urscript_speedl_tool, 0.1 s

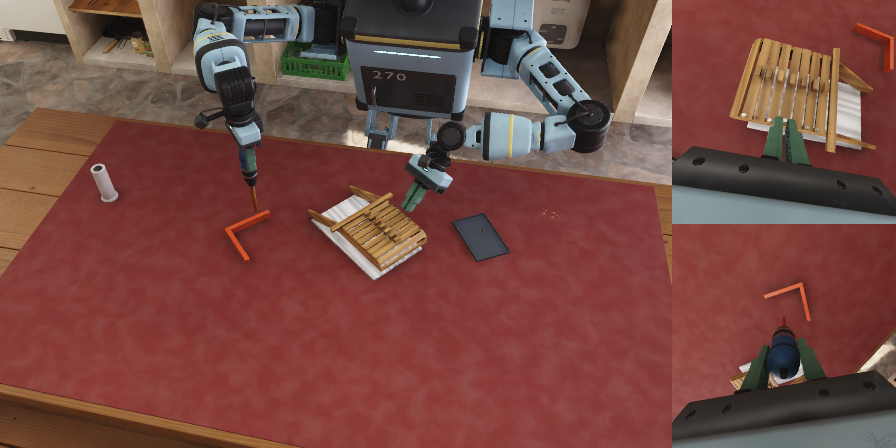R -236 947 1073, 0 100 0, -45 0 89, 36. L 151 1128 1090, -50 78 -38, -61 -1 79, 6. Base. Camera 1241, -2 74 67, 100 3 0

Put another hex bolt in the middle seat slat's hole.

speedl(in_tool([0.000, 0.000, 0.000, 0.00, 0.00, 0.00]), a=5) # right
rq_move(194) # right
speedl(in_tool([-0.014, -0.005, 0.022, 0.01, 0.03, -0.10]), a=5) # left
rq_move(255) # left
set_base([0.000, 0.000, 0.00])
